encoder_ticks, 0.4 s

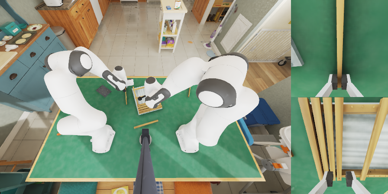R joints 69 7 -19 152 1 23 -57, 337 -43 864, 1 -3 -100, 96 28 0, 24. L joints -11 31 22 134 -35 18 50, 538 224 781, 1 -2 -100, -16 99 -2, 7. Head 0 60. Camera -93 0 1656, 50 0 -87, 0 -100 0
2830,2126,1835,3775,2059,2306,1399,24,1917,2404,2298,3575,1652,2258,2618,7,2047,2731

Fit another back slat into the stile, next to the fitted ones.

2830,2126,1834,3775,2058,2306,1400,24,1870,2345,2357,3598,1712,2297,2580,0,2047,2732
